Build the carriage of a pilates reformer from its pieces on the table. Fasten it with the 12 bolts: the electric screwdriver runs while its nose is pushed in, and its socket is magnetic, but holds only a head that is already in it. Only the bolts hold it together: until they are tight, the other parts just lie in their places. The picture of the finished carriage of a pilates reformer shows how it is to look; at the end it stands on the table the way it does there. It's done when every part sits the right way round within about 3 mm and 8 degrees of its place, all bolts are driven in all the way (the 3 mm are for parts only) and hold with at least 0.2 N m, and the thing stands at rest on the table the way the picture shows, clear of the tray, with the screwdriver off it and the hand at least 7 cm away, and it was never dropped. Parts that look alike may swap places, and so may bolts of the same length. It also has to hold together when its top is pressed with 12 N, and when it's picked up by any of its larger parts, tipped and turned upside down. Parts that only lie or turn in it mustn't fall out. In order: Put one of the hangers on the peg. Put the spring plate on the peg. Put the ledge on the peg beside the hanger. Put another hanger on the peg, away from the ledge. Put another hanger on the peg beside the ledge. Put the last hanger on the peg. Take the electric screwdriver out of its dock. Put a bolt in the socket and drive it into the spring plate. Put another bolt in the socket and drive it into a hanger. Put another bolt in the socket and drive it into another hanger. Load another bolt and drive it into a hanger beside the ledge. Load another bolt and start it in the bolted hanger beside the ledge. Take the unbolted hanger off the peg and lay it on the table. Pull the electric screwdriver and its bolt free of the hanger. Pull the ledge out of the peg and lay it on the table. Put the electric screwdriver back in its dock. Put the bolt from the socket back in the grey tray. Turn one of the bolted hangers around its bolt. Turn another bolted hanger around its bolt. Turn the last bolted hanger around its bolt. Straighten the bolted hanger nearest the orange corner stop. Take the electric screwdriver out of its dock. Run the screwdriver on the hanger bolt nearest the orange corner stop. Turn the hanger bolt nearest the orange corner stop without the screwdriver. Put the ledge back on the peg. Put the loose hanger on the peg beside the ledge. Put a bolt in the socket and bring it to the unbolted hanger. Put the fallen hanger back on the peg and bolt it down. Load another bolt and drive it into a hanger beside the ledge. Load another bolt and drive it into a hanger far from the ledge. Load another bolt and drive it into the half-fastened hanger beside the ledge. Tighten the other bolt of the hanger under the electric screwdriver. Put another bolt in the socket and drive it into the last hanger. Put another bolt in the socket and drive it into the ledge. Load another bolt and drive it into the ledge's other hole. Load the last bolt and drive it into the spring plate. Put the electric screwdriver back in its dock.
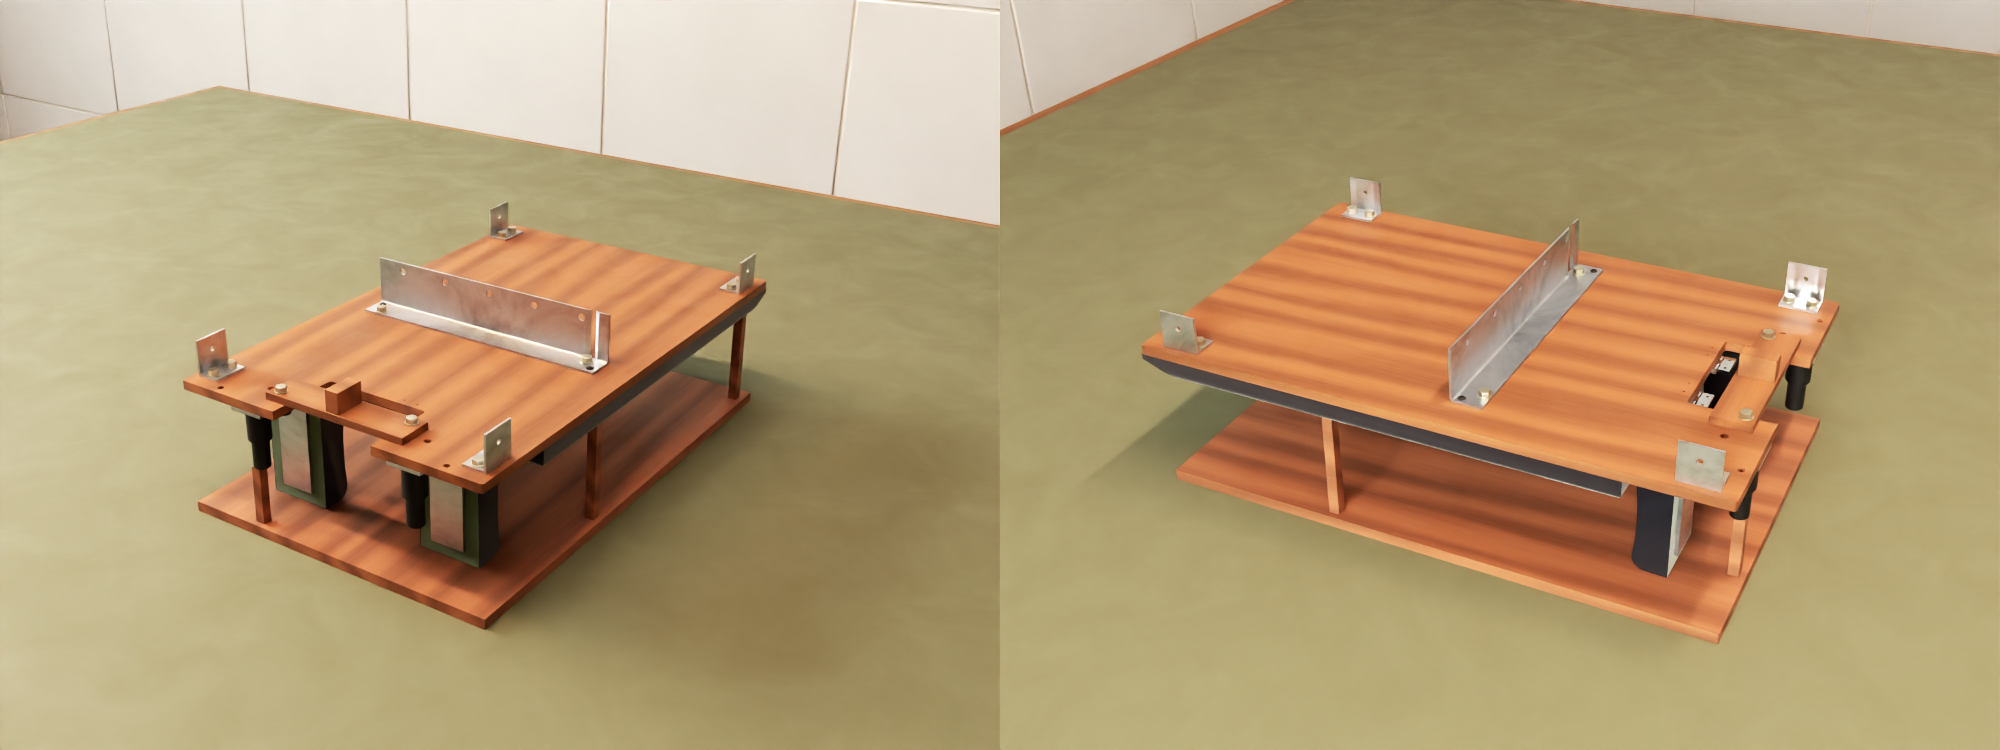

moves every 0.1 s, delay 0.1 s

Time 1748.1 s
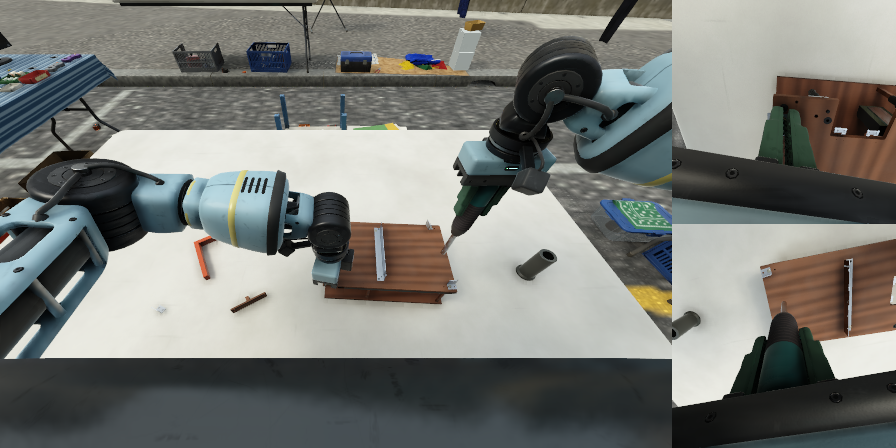C552 R560585321501600500400501499032e622545279 L497634310500600499530501595005e422560301

L501500501500527500500e503494501
L501500501501527500500
L501500501501528500500
L501500501500528500500
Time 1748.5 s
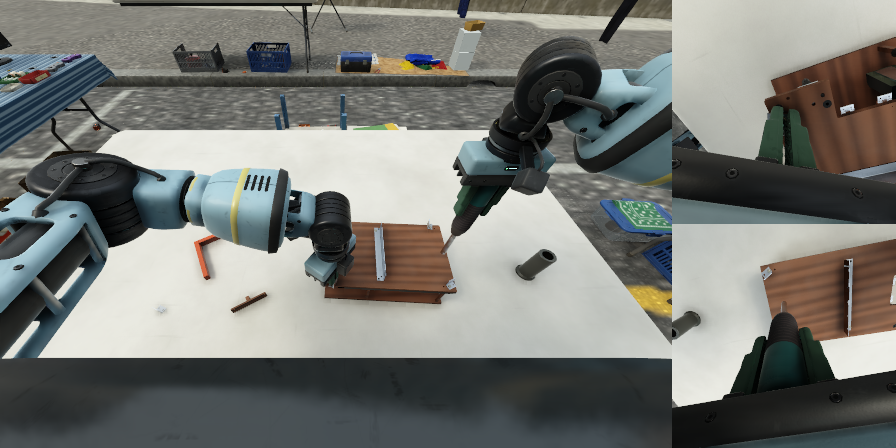C552 R560585321501600500400501499032e622545279 L497634311500600500570500572005e423558302

L501500501500528500500
L501500501500527500500
L501500501500527500500
L501500501500528500500e503494501
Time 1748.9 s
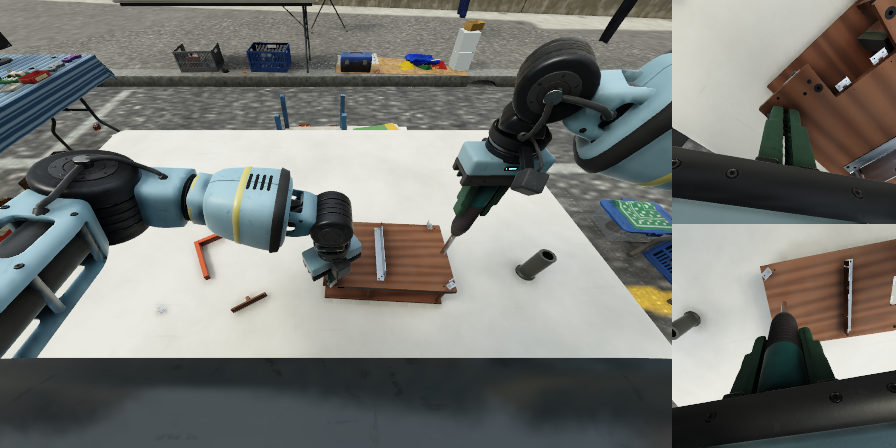C552 R560586321501600500400501499032e622545279 L497634311499600499593501537005e424557302

L502500501500527500500
L502500500500523500500
L501500500500519500500
L501500500500514499500
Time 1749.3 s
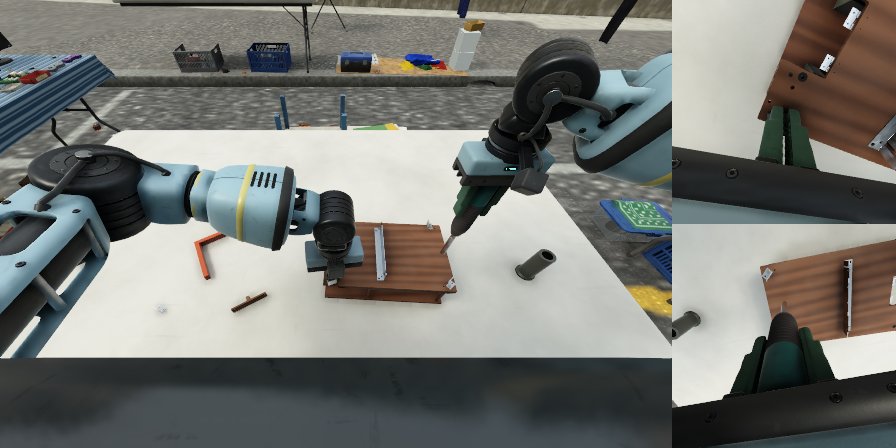C552 R560586321501600500400501499032e622545280 L498634311499600499600501503005e425556303

L501500500500509500500
L500500500
hold
hold
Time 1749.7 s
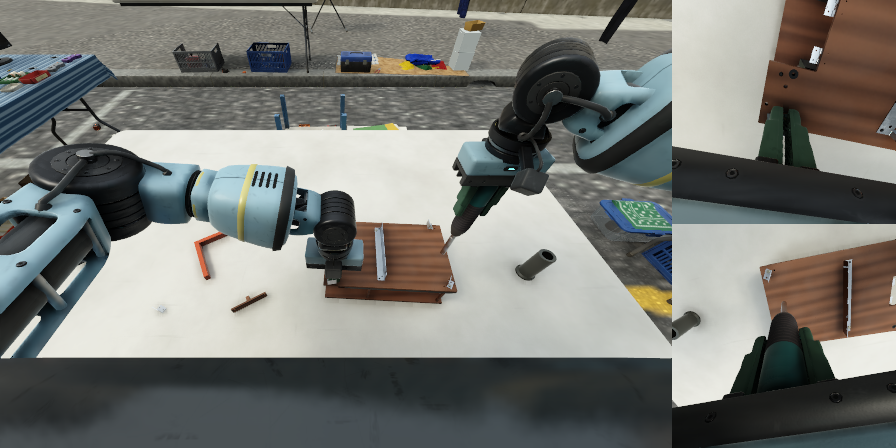C552 R560586321501600500400501499032e622545280 L498634311499600499600501495005e425556303

hold
hold
hold
hold
